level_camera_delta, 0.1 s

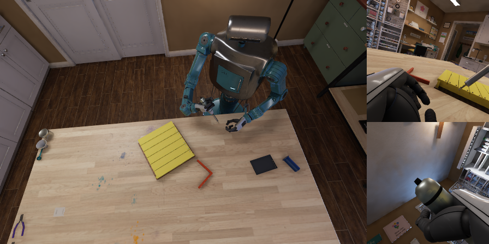R 143 866 591, 84 -35 41, 26 -40 -88, 0, tips 35 64 103, 20 38 68, 6 38 67. L 228 1068 502, -87 46 16, 25 14 96, 3, tips 17 -34 106, 18 -60 108, 6 -43 74. Base. Camera 1157, -5 89 45, 100 6 0

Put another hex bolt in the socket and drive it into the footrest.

R469499488507512507500t499501499i502508490m500510491 L482500496500503498499t500500500i500501500m500500500
